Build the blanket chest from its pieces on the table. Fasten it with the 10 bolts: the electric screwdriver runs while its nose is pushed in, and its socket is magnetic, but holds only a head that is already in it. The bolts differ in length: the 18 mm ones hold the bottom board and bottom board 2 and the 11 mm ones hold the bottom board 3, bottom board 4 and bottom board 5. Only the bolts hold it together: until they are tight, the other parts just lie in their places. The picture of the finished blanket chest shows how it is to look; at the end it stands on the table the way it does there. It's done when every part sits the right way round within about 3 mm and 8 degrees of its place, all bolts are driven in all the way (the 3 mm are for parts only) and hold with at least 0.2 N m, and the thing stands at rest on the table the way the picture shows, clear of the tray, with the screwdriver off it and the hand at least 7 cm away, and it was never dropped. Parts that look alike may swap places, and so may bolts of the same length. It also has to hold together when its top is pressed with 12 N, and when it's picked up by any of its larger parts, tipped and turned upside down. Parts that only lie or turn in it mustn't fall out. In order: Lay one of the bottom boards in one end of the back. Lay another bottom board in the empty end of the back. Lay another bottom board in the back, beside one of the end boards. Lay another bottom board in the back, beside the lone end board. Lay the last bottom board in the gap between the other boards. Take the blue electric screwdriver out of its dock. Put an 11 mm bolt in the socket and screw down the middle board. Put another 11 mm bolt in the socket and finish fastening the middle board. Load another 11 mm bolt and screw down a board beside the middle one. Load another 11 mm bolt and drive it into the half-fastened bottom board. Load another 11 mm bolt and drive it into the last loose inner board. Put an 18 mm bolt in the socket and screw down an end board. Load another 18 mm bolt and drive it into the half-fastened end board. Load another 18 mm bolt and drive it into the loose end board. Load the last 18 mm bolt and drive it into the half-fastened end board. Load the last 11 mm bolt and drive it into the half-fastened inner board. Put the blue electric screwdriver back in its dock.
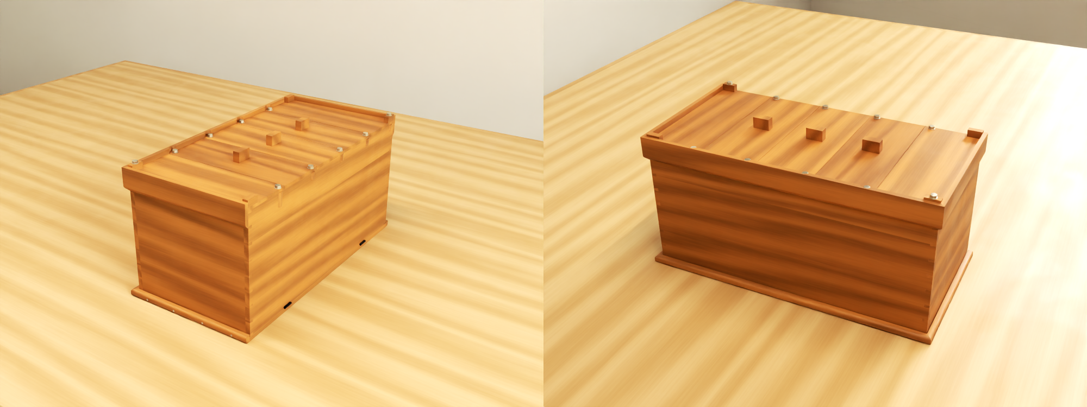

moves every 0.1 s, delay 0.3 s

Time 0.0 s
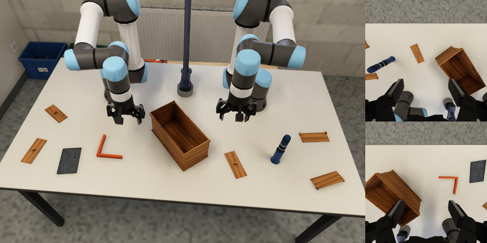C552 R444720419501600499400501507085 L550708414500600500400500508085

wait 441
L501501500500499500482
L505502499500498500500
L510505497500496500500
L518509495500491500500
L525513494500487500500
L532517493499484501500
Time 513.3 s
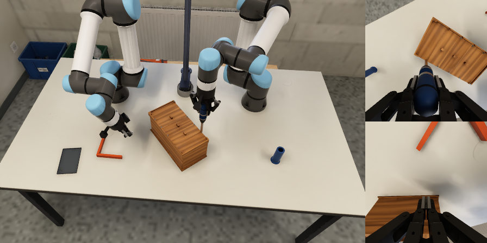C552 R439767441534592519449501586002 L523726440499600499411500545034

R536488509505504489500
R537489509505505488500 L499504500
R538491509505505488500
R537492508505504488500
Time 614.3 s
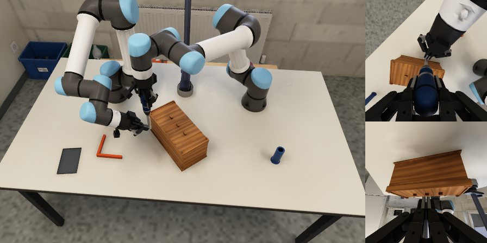C552 R458750435569567525465501594002 L462709437498600499426499567034

L500500500500510500500
L500500501499510500500
L500500500500509500500
L501500499500507500500
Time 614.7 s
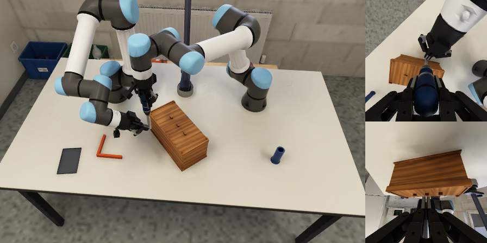C552 R458749435570567525465501594002 L462709437498600499429499570034

hold
L500499500500499500500
L500499500500497499500
hold
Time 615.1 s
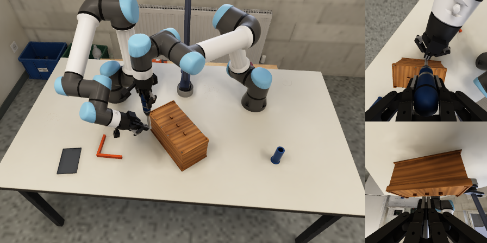C552 R458749435570567525465501594002 L462709437498600499436499577034

L500499500499498500500
hold
hold
hold
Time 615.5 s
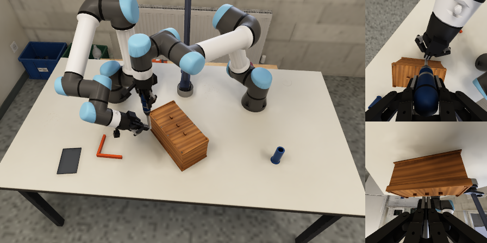C552 R458749435570567525465501594002 L462709437498600499434499575034

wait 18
L500498499
hold
hold
hold
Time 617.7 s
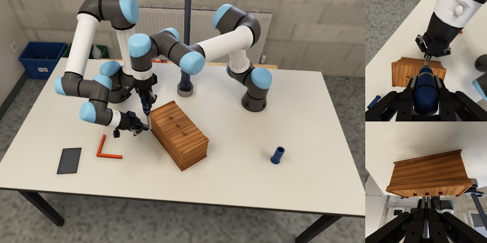C552 R458749435570567525465501594002 L462709436498600499433499574034

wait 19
R500501501500500500514 L500499500
L500500500
R498501499 L500500500
R494501497500500500488
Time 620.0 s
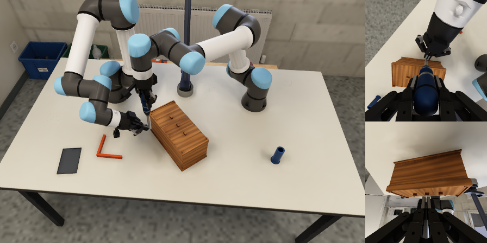C552 R458749435570567525465501594002 L462709436498600499433499574034

R488502495 L500497500
R480503492 L500493500
R471503488 L506492497501498500500
R464501486 L517498492501494500500
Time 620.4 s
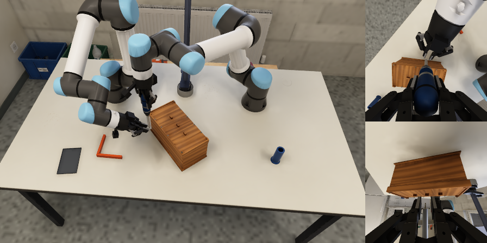C552 R455750434570567525465501594007 L462709436498600498433500574034

R460499486 L526505487500491500500
R457499486500500501500 L531508485500488500500
R460500487 L534510483500487500500
R467500488 L536513482500487499500
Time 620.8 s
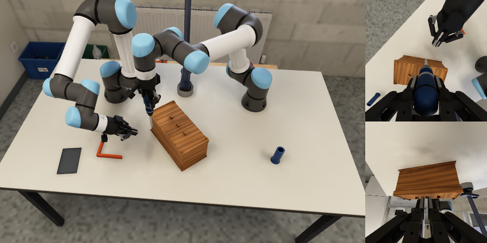C552 R440750428570567525465502594007 L469709433498600499427499569034

R475500490 L534514483500487499500
R483500494 L529513485499488500500
R491500497 L522510489499491500500
L515506493500495499500
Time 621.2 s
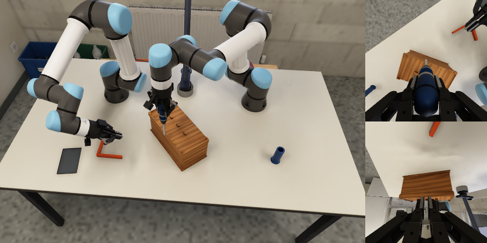C552 R425750423570567525465501594007 L484715426499600499415499553034

L509504496500497499500
R500500500
hold
R500500500
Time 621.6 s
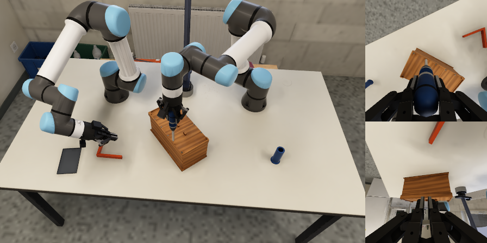C552 R423750422569568525465501594007 L491718422499600499410500545034

hold
hold
hold
hold
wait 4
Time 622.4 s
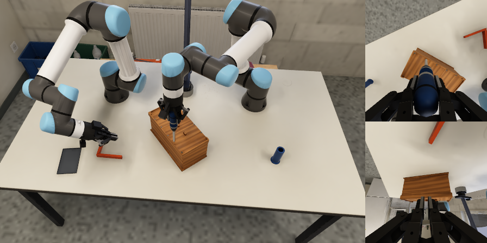C552 R423750422569568525465501594007 L491718422499600498410500544034

hold
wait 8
L500501500
L501503501
L501505501
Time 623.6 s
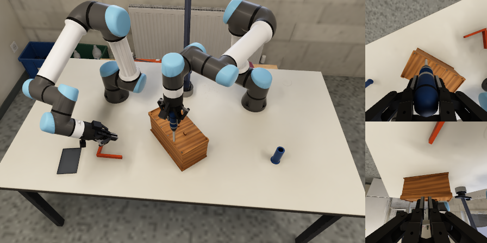C552 R423750422569568525465501594007 L491718422499600498410500544034

L501505501
L500505501
L500503500
L501503500
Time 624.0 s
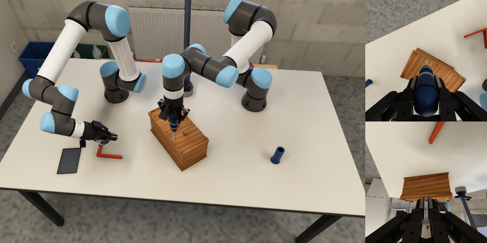C552 R423750422569568525465501594007 L491721423499600498410500544034

L501503501
L500502501
L500502501
hold
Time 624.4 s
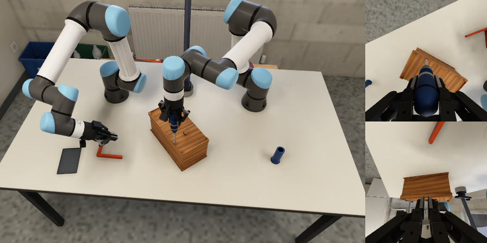C552 R423750422569568525465501594007 L492722423499600498410500544034

L500500500
L500500500
L500501500
L500501500
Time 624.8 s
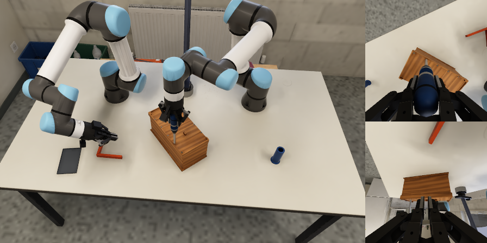C552 R423750422569568525465501594007 L492723423499600498410500544034

L500501500
hold
L501500500
hold
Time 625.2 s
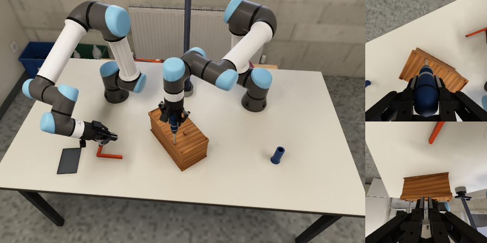C552 R423750422569568525465501594007 L492724423499600498410500544034

hold
L499499500
L498500500
hold
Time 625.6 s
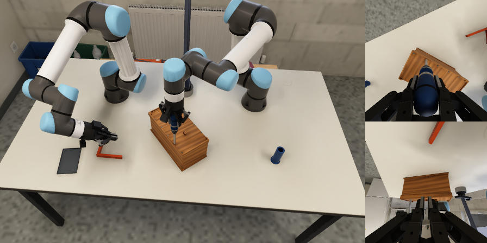C552 R423750422569568525465501594007 L492724423499600498410500544034

L500499499
hold
L501499500
hold
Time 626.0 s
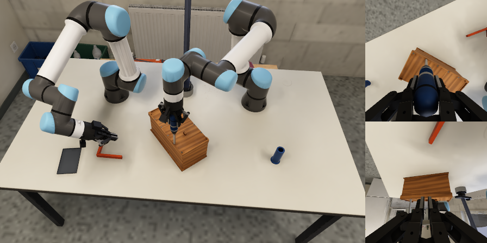C552 R423750422569568525465501594007 L491724423499600498410500544034

hold
hold
hold
hold
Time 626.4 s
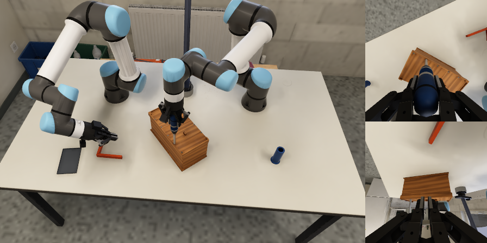C552 R423750422569568525465501594007 L492724423499600498410500544034

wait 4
L500500500
hold
L500501500
L499501500
hold
hold
L500499500
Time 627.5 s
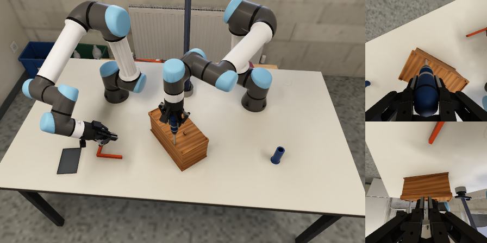C552 R423750422569568525465501594007 L491725423499600498410500544034

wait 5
R501500500 L500501500
R502499501 L500502501
R503499501 L500504501
R505500501 L500505500
R507501502 L500505500
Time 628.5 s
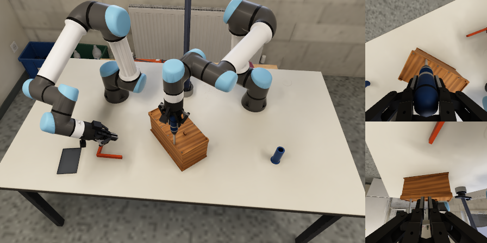C552 R424750422569568525465501594007 L491725423499600498410500544034

R508500503500500499500
R510501504 L500504501
R512502505
R514501507 L500505500
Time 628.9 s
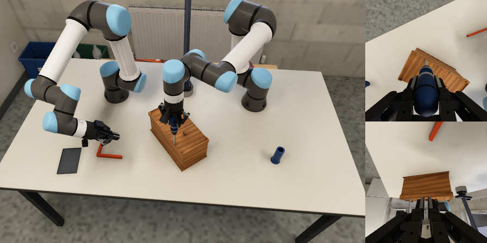C552 R426750423570567525465501594007 L491726423499600498410500544034

R515501508
R517501509500500499500
R519502511
R521501511
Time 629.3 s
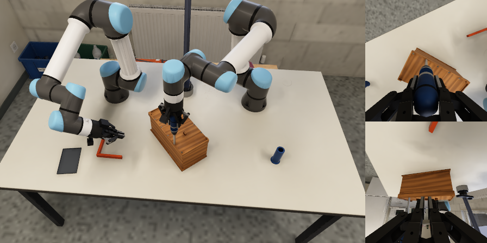C552 R432751426570567525465501594007 L491726423499600498410500544034

R523501512501500499500
R524502512
R522502512
R521501513 L500504500
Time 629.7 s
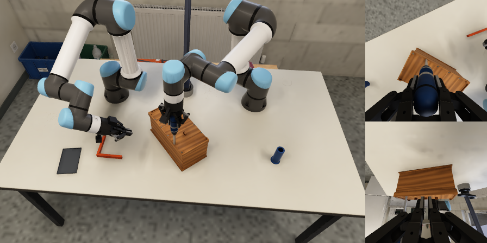C552 R441752431571566526465501594007 L491726423499600498410500544034

R521502513500500499500
R522502512 L500505500
R523502511500501499500
R524501512
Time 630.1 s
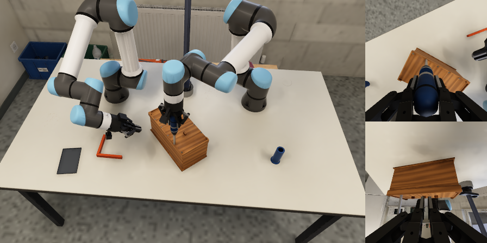C552 R451752437571565526464501593007 L491726423499600498410500544034

R525501512500500499500
R525501512500500499500
R526502511
R525503510500500499500
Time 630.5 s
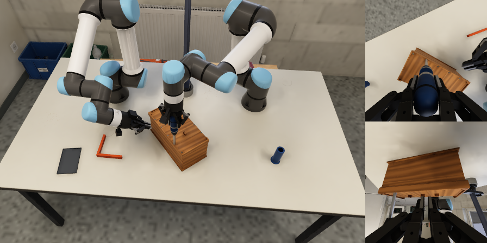C552 R462753442572564526465501594007 L491727423499600498410500544034

R524503509
R522502509500501498500 L501504500
R521503511
R519503510 L500505500
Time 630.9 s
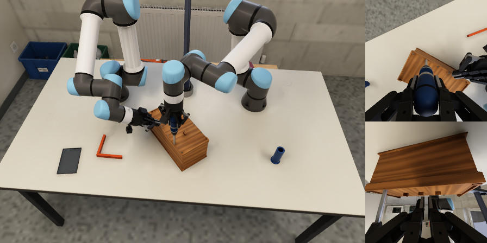C552 R471754446572564527464501593007 L491727423499600498410500544034

R517504508
R514504507500500499500
R513504507
R509506505
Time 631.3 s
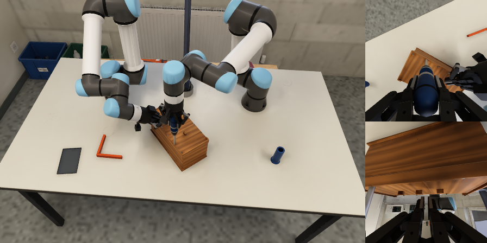C552 R481756451573562527465501594007 L491727423499600498410500544034

R504508503 L501504501
R501508501
R500506500 L501504500
R500505500
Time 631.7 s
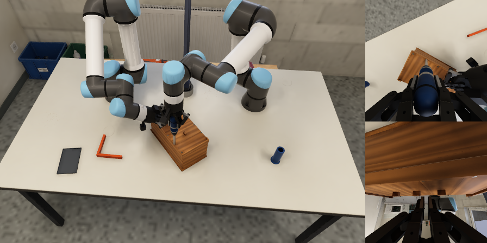C552 R485758453574562527465501594007 L491727423499600498410500544034

R499504500
hold
R500502500
L500504500
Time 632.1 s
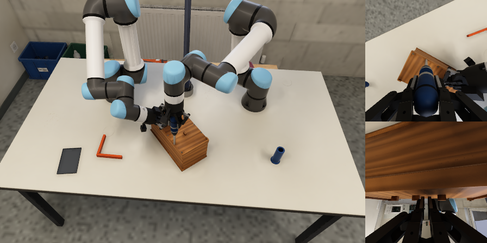C552 R485761453574562527465501594007 L492727423499600498410500544034

R500502500 L500505500500501500500
L500507500
L500508499
R499502500
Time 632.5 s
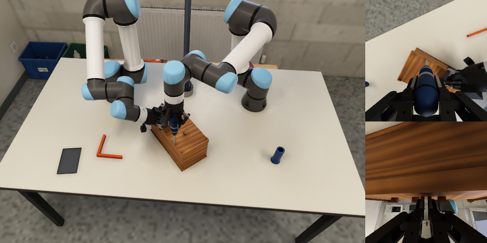C552 R485761453574562527465502594007 L492727423499600498410500544034

hold
hold
hold
hold
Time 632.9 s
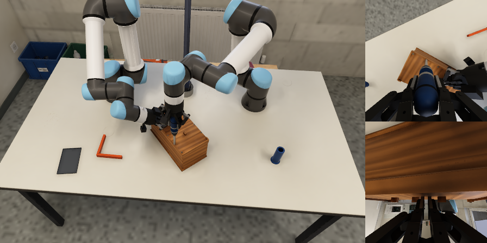C552 R485761453574561527465502594007 L492727423499600499410499544034

hold
hold
hold
hold
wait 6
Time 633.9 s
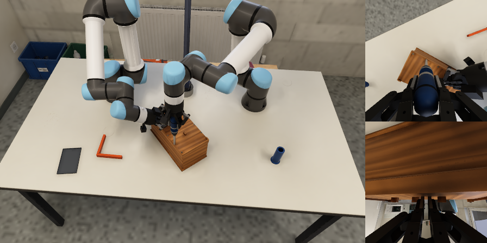C552 R485761453574561527465502594007 L492727423499600499410499544034

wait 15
L500507500
L500504500
L500499499
L502489499
L504480500
R500499500 L518477501
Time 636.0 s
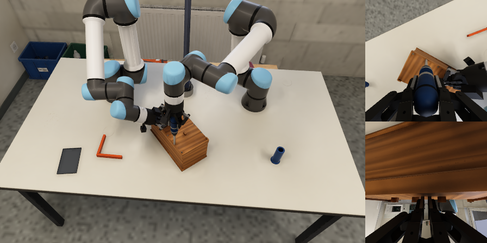C552 R485761453574561527465502594007 L492727423499600499410499544034

R500494501 L535485501
R495487500500500502500 L546494499
R487481498499500504500 L549497499
R478482495498500506500 L548500499500499499500
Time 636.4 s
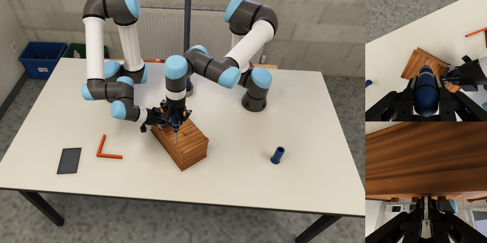C552 R485761453574561527465501594007 L497720423498600498410500545034

R470486494497500508500 L549501499
R466490494497499509500 L549501499
R465491493497499510540 L550501499
R465493493497499511540 L549503499
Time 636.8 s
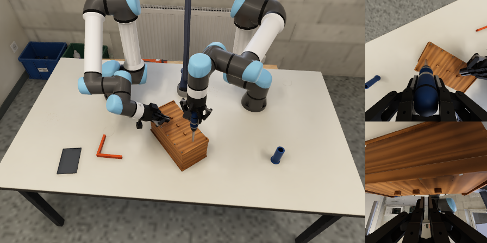C552 R478754452570567525466501594007 L518720423498600498410499544034

R465493494496500511539 L548505499
R465493493496500510500 L549506500500499499500
R465493492497500511500 L550505501
R466492492497499511500 L549505502
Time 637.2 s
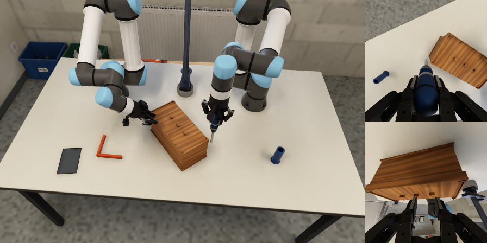C552 R463750449560577521465502594047 L540721423498600498410499544034

R467490494497499511500 L548504503
R466490494497500511500 L549504502
R464490493496500511500 L551505500
R463490494497500510500 L551507499501499499500
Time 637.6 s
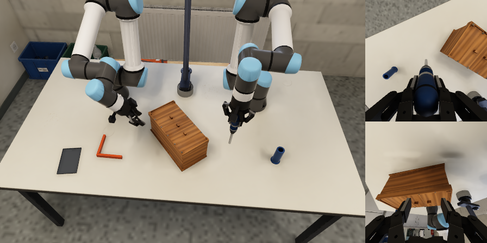C552 R448746446548586516465502594060 L561724423498600498410499543034

R463490496497500510500 L549507499
R463490495497499511500 L548505499
R463491493497499511500 L548503499
R463491491496500511500 L548502500
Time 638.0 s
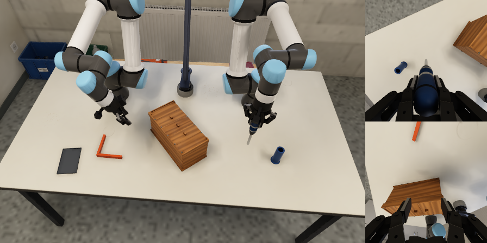C552 R432742443535593511465502594060 L583727424498600499409499542034

R464492491496500511500 L546503501500499499500
R464492492497500511500 L541504501
R465491493497500510500 L535504500
R466490493497500510500 L527503500
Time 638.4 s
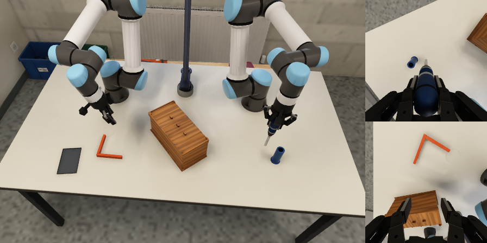C552 R416738440521598506465502594060 L604729424498600498409499542034

R468490494497500510500 L518502500
R475493495497500508500 L509501499
R484496497498500505500
R491498498499500503500
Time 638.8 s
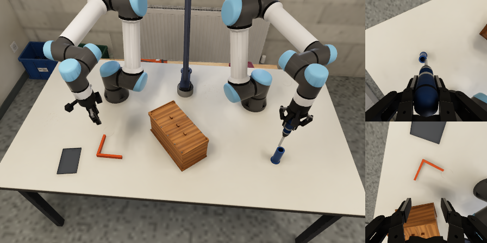C552 R401734437507600501465501594060 L618731425499600498409500542034

hold
hold
hold
hold
